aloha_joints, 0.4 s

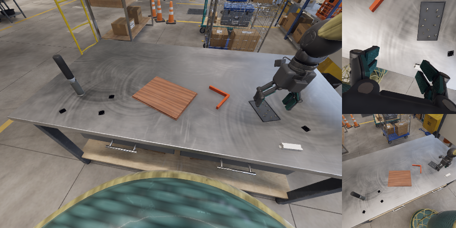R joints 167 15 0 126 -21 -42 9, 563 -292 186, 0 1 -100, 4 -100 -1, 96. Torso joints 480. Camera 126 14 564, 63 12 -77, 19 -98 0
[2.913, 0.260, -0.008, 2.200, -0.370, -0.735, 0.166, 0.86, 0.480]

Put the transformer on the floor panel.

[2.888, 0.347, -0.175, 2.239, -0.494, -0.635, 0.083, 0.86, 0.480]
